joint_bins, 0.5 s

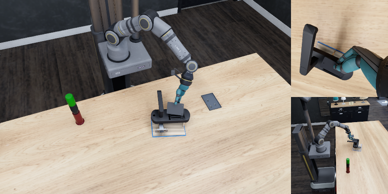R joints -42 47 -8 80 -38 55 -78, 543 175 865, 69 -66 -29, -24 17 -96, 0, tips 13 33 104, 14 43 105, 6 38 53. Torso joints 504. Base. Camera 1124 -217 1789, -58 22 -79, 35 94 0

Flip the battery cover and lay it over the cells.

119 116 118 163 106 88 132 0 128 128 128 128 128 128 128 128 128 128 128 128 128
